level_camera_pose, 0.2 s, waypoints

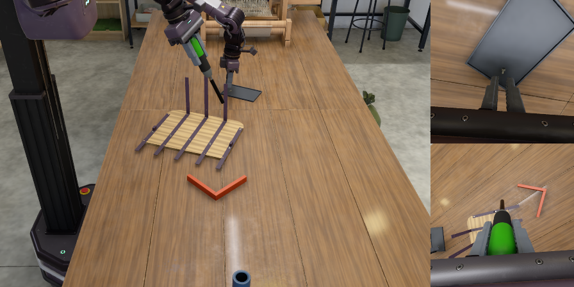R -42 512 1162, 42 91 0, -46 21 -86, 30. L 57 856 1674, -9 100 -1, 12 0 -99, 11. Base. Camera 1655, 0 57 82, 100 0 0
R490628541542591500454521414030 L514714668491600499512500401011 B500500500

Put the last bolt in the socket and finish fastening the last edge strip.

R490628541541591500455520413000 L515717669491600499506500400011
